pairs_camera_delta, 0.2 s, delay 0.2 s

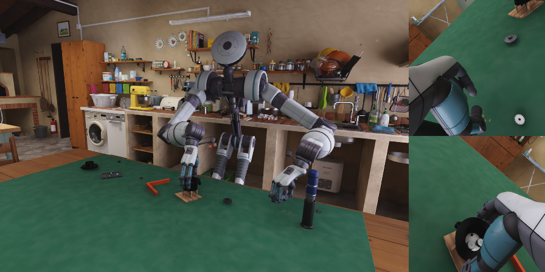R -69 217 1142, -3 98 21, -30 19 -93, 87, tips 22 4 153, 34 113 154, 9 110 155. L 335 288 1028, -2 98 21, 86 -9 51, 11, tips 24 -36 133, 26 -81 136, 8 -54 93. Base. Camera 531, 2 -98 -21

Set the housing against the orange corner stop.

R: position x=-1 y=-25 z=-5 rotation rx=-0.2 ry=+0.0 rz=+0.1 grip=-15 thumb thumb_x=+1 thumb_y=+19 thumb_z=+0 index index_x=-1 index_y=-11 index_z=+1 middle middle_x=+0 middle_y=-7 middle_z=-1 | L: position x=+0 y=+0 z=+0 thumb thumb_x=+0 thumb_y=+0 thumb_z=+0 index index_x=+0 index_y=+0 index_z=+0 middle middle_x=+0 middle_y=+0 middle_z=+0 | base forward=+0 left=+0 turn_left=+0.0
